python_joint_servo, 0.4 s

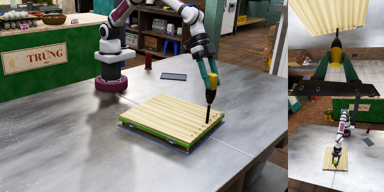R joints 2 42 70 -18 44 1, 613 -34 203, 50 -9 -86, 17 99 0, 37. Camera 1113 -875 559, -65 65 -40, 70 71 2
arm.servo_j([0.027, 0.738, 1.224, -0.321, 0.773, 0.014])
arm.gripper.move(0.037)

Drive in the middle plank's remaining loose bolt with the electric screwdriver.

arm.servo_j([0.026, 0.748, 1.226, -0.323, 0.765, 0.030])
arm.gripper.move(0.000)
